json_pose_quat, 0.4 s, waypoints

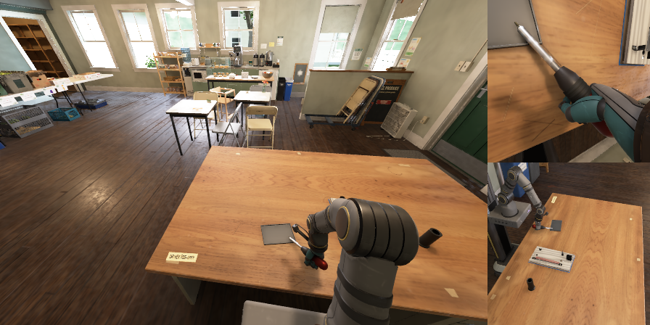R 312 -43 27, -59 36 -72, 31 -73 -61, 0, tips 30 55 85, 17 30 60, 4 29 59. Base. Camera 26 170 732, 80 11 -59, 13 -99 0
{"arm": {"position": [0.312, -0.043, 0.027], "rotation": [0.273, -0.894, -0.249, 0.253], "gripper": 0.000, "thumb": [0.030, 0.055, 0.085], "index": [0.017, 0.030, 0.060], "middle": [0.004, 0.029, 0.059]}, "base": [0.000, 0.000, 0.000]}

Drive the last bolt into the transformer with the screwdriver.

{"arm": {"position": [0.313, -0.042, 0.028], "rotation": [0.272, -0.895, -0.249, 0.252], "thumb": [0.029, 0.061, 0.082], "index": [0.018, 0.037, 0.045], "middle": [0.004, 0.039, 0.046]}}
